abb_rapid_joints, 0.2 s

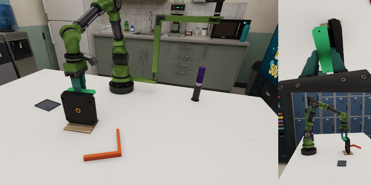R joints -5 13 -13 106 -17 73 54, 376 -42 171, 0 1 -100, 99 10 0, 32. Camera 877 353 468, -86 -22 -47, -26 96 3
MoveAbsJ [-4.9,12.8,-13.0,105.9,-16.9,73.3,54.2], vmax, fine, tool0;
g_MoveTo 32.3;

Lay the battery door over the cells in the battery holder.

MoveAbsJ [-4.9,12.9,-13.0,106.0,-16.8,73.1,54.2], vmax, fine, tool0;
g_MoveTo 47.3;
